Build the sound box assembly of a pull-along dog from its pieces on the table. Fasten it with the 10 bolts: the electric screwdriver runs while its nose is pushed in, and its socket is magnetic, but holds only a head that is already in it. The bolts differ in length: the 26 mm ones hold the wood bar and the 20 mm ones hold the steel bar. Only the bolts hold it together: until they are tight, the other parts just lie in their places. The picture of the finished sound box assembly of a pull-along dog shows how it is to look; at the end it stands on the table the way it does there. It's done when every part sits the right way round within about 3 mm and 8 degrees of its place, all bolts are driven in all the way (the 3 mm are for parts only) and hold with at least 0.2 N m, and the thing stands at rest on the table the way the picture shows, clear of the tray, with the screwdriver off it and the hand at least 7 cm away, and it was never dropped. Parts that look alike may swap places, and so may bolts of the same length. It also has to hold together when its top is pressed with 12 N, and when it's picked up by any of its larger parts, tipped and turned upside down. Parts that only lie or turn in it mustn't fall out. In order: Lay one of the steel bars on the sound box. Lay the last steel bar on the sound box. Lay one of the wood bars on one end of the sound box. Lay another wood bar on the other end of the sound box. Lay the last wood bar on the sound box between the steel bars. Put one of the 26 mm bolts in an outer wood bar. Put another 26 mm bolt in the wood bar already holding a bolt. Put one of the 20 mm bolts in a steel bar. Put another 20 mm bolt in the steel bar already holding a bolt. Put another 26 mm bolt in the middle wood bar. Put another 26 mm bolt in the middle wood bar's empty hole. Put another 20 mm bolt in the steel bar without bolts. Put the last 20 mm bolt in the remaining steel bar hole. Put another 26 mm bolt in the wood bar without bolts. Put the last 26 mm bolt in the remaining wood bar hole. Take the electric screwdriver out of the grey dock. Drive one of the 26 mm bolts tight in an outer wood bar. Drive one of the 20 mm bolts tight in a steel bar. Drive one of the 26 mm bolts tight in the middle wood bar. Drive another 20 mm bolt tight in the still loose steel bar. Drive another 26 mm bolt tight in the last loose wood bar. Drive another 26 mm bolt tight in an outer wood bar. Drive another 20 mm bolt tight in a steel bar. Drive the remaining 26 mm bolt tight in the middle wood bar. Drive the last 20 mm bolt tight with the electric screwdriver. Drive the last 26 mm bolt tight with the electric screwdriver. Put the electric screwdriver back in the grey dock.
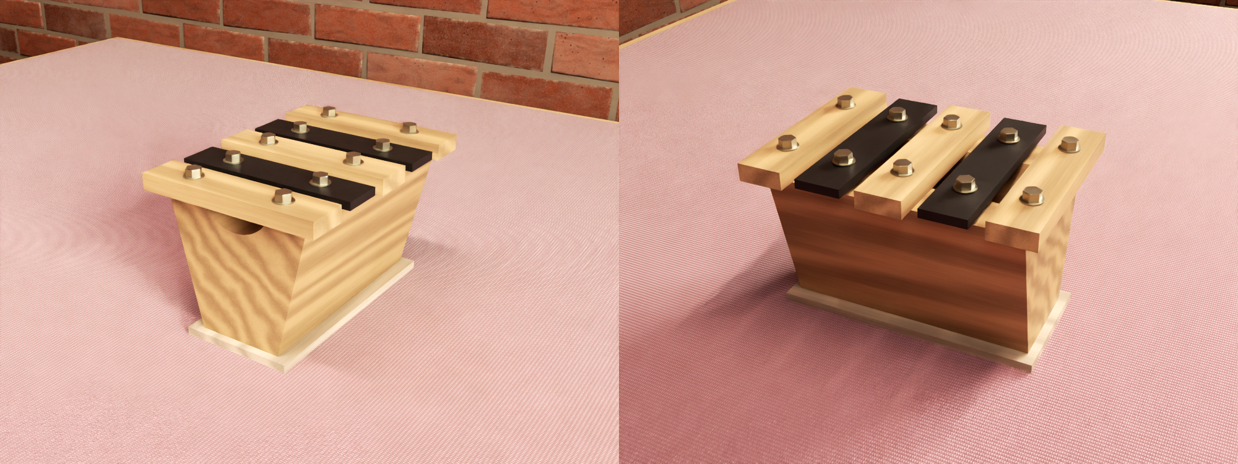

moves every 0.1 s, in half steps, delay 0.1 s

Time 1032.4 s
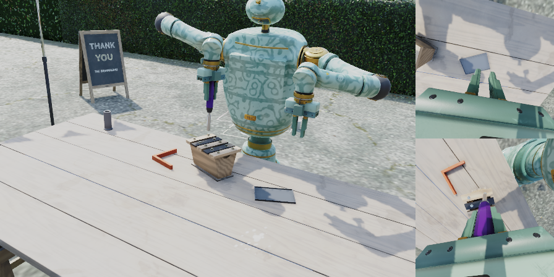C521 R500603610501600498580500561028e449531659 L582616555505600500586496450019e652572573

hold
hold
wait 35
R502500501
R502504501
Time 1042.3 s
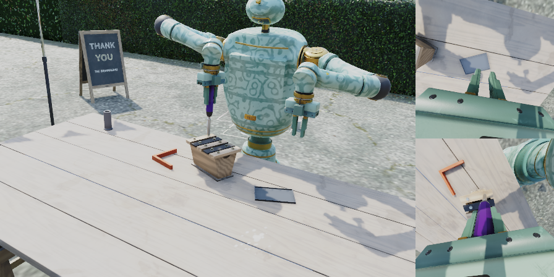C521 R501608610501600498579501561028e449534658 L582616555505600500586496450019e652572573

R499506502
R499504502
R501502503
R499506502
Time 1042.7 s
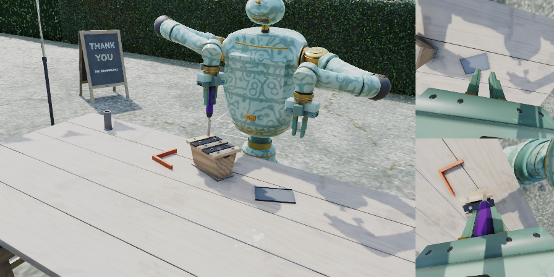C521 R501609611501600498579500561028e448535658 L582616555505600500586496450019e652572573

hold
R500506500
hold
R499506502
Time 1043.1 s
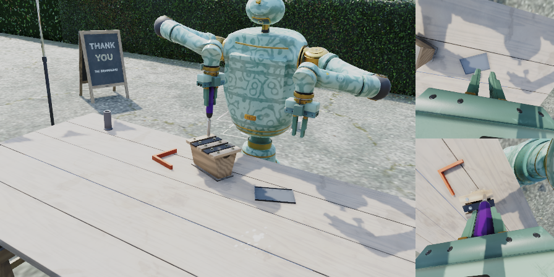C521 R501609610501600498579500561028e449535657 L582616555505600500586496450019e652572573

R499506502
R499506502
R499506502
R499506502
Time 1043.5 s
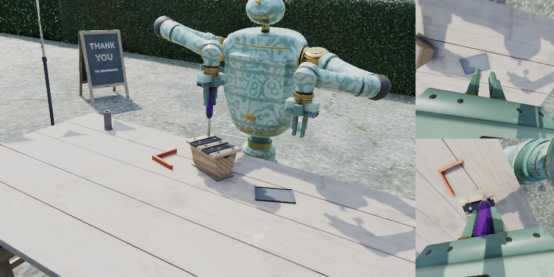C521 R501610610501600498579500561028e448535657 L582616555505600500586496450019e652572573

R499508502
hold
hold
hold
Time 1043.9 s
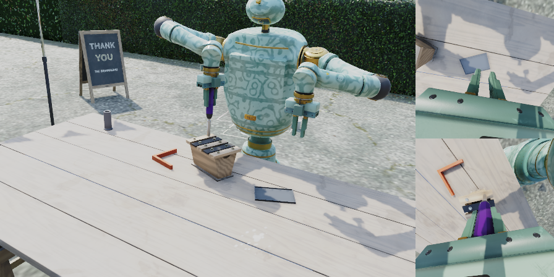C521 R501610610501600498579500561028e448536657 L582616555505600500586496450019e652572573

R499506502
R499508502
hold
hold
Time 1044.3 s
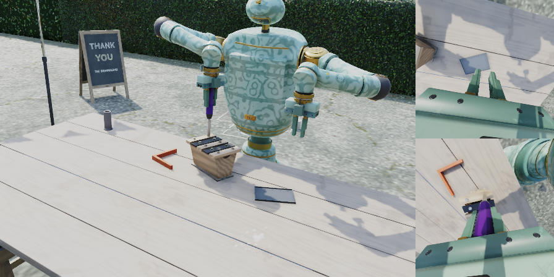C521 R501611610501600498578500562028e448536657 L582616555505600500586496450019e652572573

hold
R500506500
R500508500
hold
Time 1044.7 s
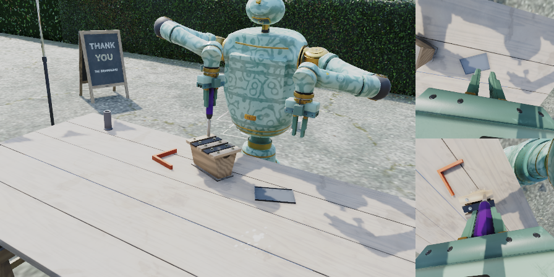C521 R501611610501600498579500561028e448536657 L582616555505600500586496450019e652572573

R499506502
hold
R499508502
hold
hold
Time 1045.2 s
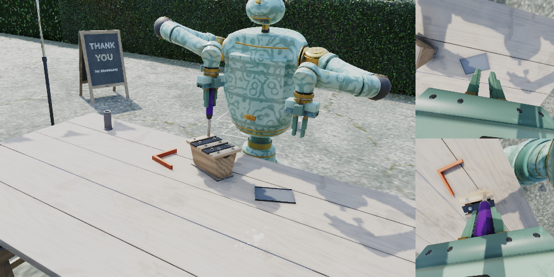C521 R501611610501600498579500561028e448536657 L582616555505600500586496450019e652572573

hold
R499506502
hold
R499508502
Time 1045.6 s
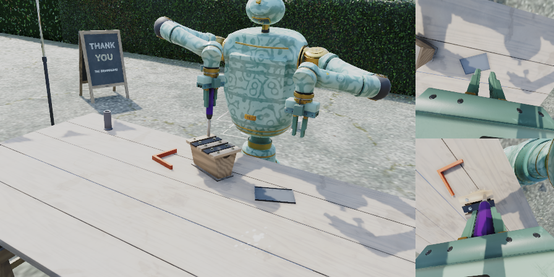C521 R501611610501600498579500561028e448536657 L582616555505600500586496450019e652572573

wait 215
R499506502
R500502500
R499496502
R498486503
R496476507
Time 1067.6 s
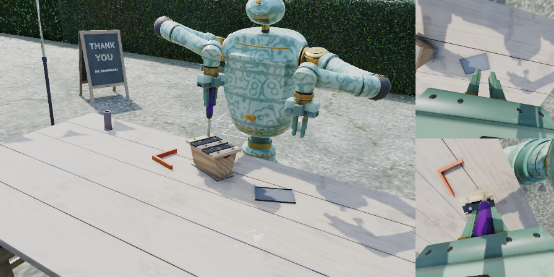C521 R500609611501600498579500561028e448535658 L582616555505600500586496450019e652572573

R485466514
R471462522
R454472531
R439486536
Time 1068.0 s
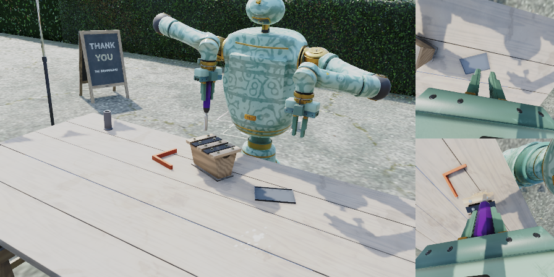C521 R495603615501600498579501561028e445532665 L582616555505600500586496450019e652572573

R427496545
R421498551
R421500556
R421500556
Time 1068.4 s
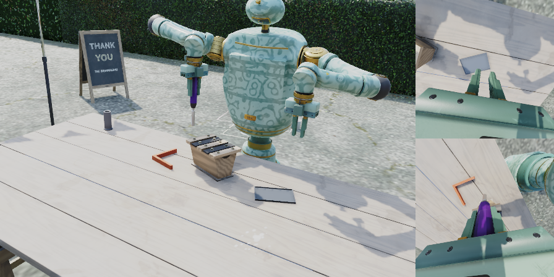C521 R479603625501600498579500561028e436536683 L582616555505600500586496450019e652572573

R417498555
R412496555
R410498554
R412502555
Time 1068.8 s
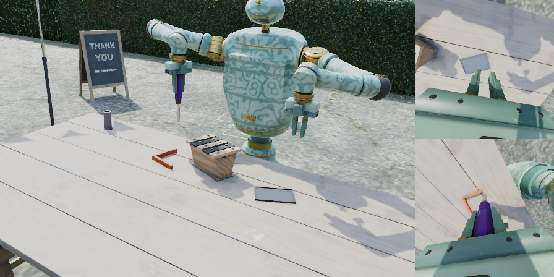C521 R461603636501600498579500561028e432544703 L582616555505600500586496450019e652572573

R412504555
R411504552
R412502551
R411500552
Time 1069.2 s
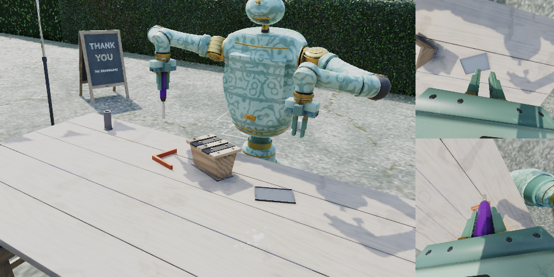C521 R442604647501600498579500561028e433552720 L582616555505600500586496450019e652572573

R413498553
R414500556
R417500555
R418500554
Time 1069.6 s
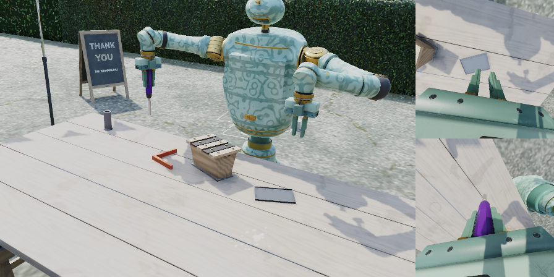C521 R424604658501600498579500561028e436558730 L582616555505600500586496450019e652572573

R415500554
R412500555
R412498555
R413496553
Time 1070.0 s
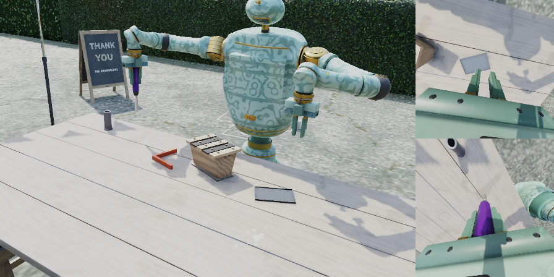C521 R406605670502600498579500561028e438561735 L582616555505600500586496450019e652572573

R413494553
R410496554
R413500553
R413502553
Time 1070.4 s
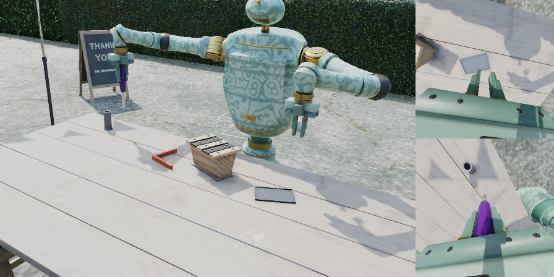C521 R388605681502600498579500561028e438561734 L582616555505600500586496450019e652572573

R417502551501502503500
R426502547
R437508540
R446516533e489486471
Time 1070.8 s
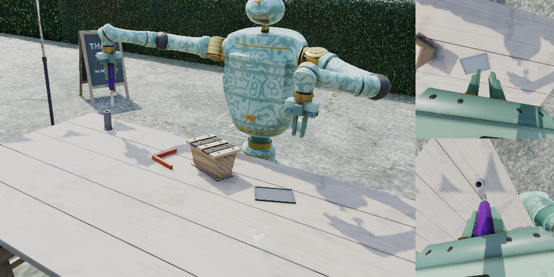C521 R374606690502600498580500561028e436559730 L582616555505600500586496450019e652572573

R460522525
R475522515
R488518509
R495510501
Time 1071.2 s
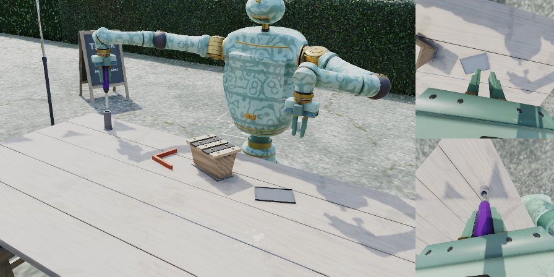C521 R366611694501600498580500560028e434557725 L582616555505600500586496450019e652571573

hold
hold
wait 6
R500498500
hold
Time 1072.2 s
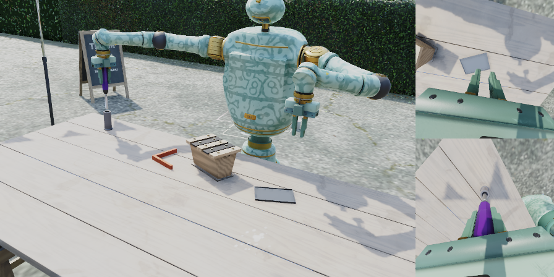C521 R366612694501600499580500561028e434558725 L582616555505600500586496450019e652571573

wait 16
R502498501
R502502501
R502508501
R502516501
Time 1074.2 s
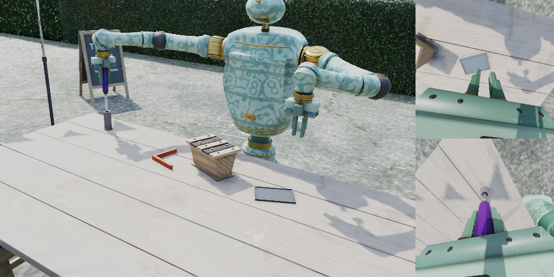C521 R366613694501600499580500561028e434558725 L582616555505600500586496450019e652571573

R500526500
R500536500
R500542500
R499546502
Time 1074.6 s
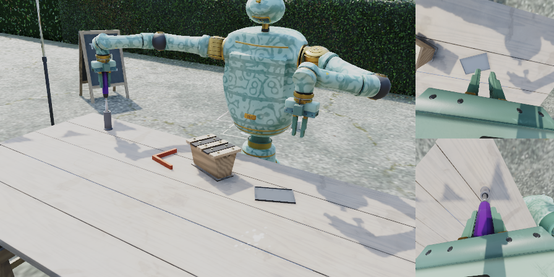C521 R366620694501600499580500561028e434560724 L582616555505600500586496450019e652571573

R499548502
R502548501
R504542500
R503534502
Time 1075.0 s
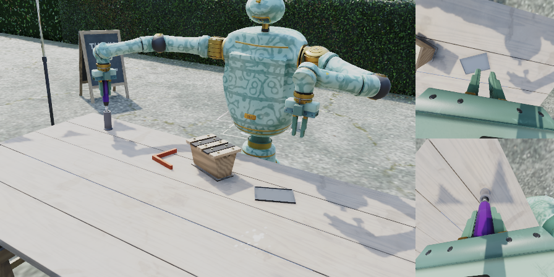C521 R366629694501600499580500560028e433561723 L582616555505600500586496450019e652571573

R501524503
R499520502
R500516500
R500512500
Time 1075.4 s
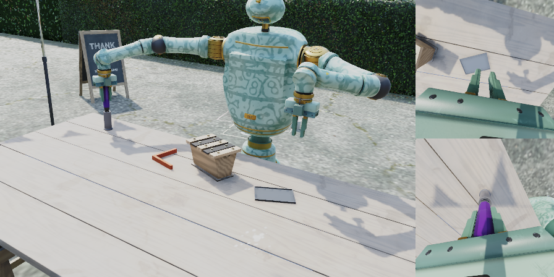C521 R366637694501600499580500561028e433563721 L582616555505600500586496450019e652571573

R502508501
hold
R500500500
hold
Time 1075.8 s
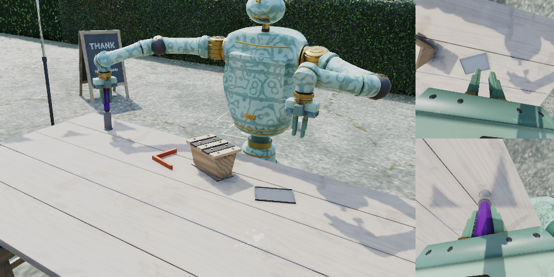C521 R366638694501600499580500561028e433564721 L582616555505600500586496450019e652571573

hold
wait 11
R500500500500500500515
hold
hold
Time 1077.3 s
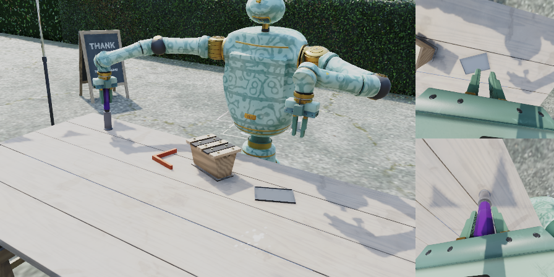C521 R366639694501600499580500560043e433564721 L582616555505600500586496450019e652571573

R499500502
R499500502500500500517
R500498500
hold
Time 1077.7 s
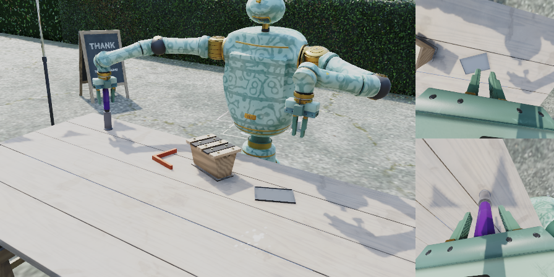C521 R366638694501600499580500561060e433564720 L582616555505600500586496450019e652571573

hold
R502496501
R500488500
R500476500
R500464500
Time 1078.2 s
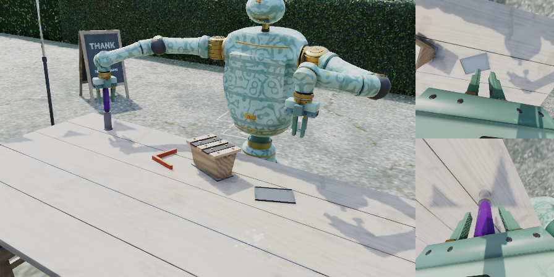C521 R366637694501600499580500561060e433563721 L582616555505600500586496450019e652571573

R502452501
R502438501
R500430500
R499432502
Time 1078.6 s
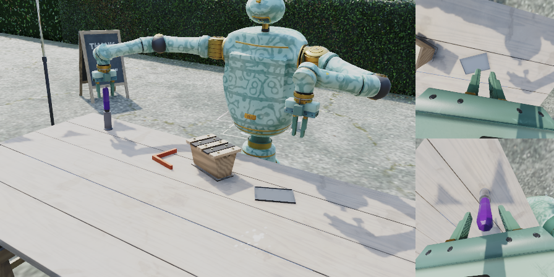C521 R366626694501600499580500561060e433560724 L582616555505600500586496450019e652571573

R498440503
R499450502
R500464500
R501474498
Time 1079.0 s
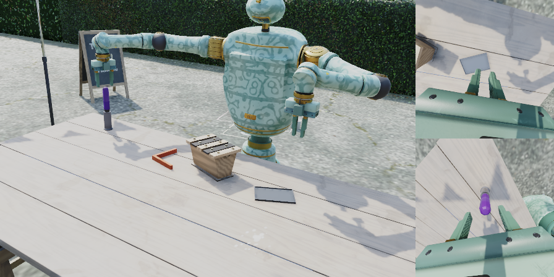C521 R366614694501600498580500561060e434558724 L582616555505600500586496450019e652571573

R500484500
R502494501
hold
hold
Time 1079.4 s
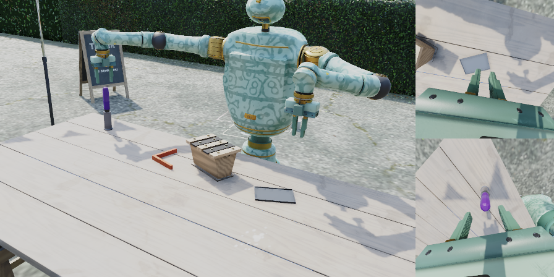C521 R366611694501600499580500561060e433558724 L582616555505600500586496450019e652571573

hold
hold
hold
hold
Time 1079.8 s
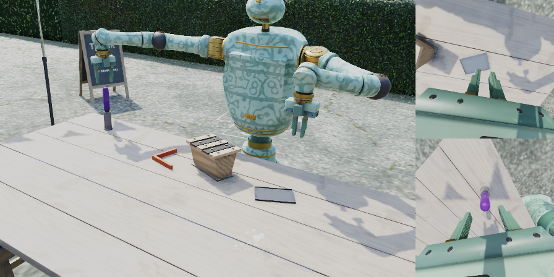C521 R366611694501600499580500561060e433558724 L582616555505600500586496450019e652571573

hold
hold
hold
hold
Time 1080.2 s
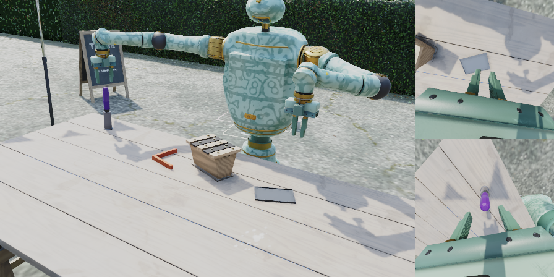C521 R366611694501600499580500561060e433558724 L582616555505600500586496450019e652571573

done
